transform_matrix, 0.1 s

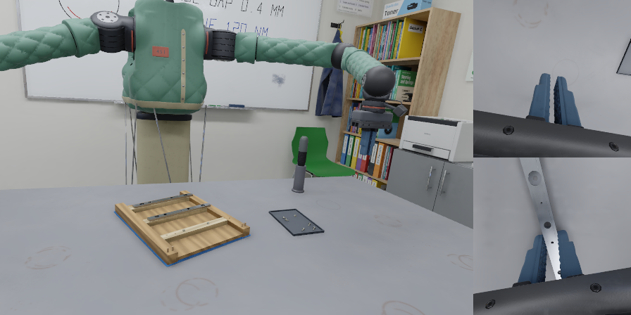R 803 -732 12, 0 0 -100, -91 -42 0, 16. L 759 521 203, 0 0 -100, -7 -100 0, 7. Camera 1452 -152 362, -91 33 -23, 33 94 7
right matrix: 0.420 -0.908 -0.002 0.803 -0.908 -0.420 -0.003 -0.732 0.002 0.004 -1.000 0.012; gripper: 0.016
left matrix: 0.998 -0.065 -0.005 0.759 -0.065 -0.998 0.000 0.521 -0.005 0.000 -1.000 0.203; gripper: 0.007

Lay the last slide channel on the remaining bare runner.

right matrix: 0.420 -0.908 -0.001 0.804 -0.908 -0.420 -0.005 -0.732 0.004 0.003 -1.000 0.016; gripper: 0.000
left matrix: 0.998 -0.067 -0.005 0.759 -0.067 -0.998 -0.002 0.518 -0.005 0.002 -1.000 0.201; gripper: 0.009
